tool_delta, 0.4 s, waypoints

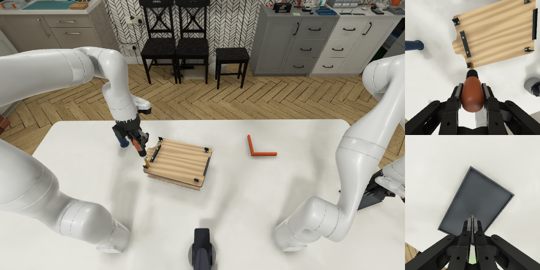R 720 777 320, 0 100 0, -73 0 68, 2. L -242 548 414, 0 100 -3, 86 -2 -51, 34. Camera 1581, 0 77 63, 100 0 0

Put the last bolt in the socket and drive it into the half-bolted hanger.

R500500500500500500498 L500500496500500498466
